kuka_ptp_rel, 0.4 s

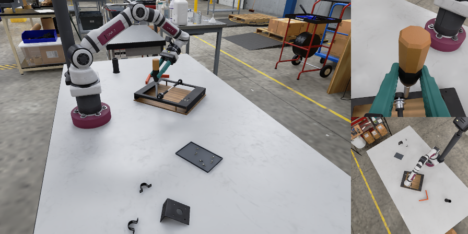R joints -16 54 71 -69 141 -69, 317 30 169, -71 -45 -55, -54 84 0, 30. Camera 53 -998 575, 29 81 -52, 94 -33 1

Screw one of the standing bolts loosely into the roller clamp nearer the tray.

PTP_REL {A1 0.06, A2 -0.10, A3 0.51, A4 0.60, A5 -0.82, A6 0.68}
GRIP(0.0)
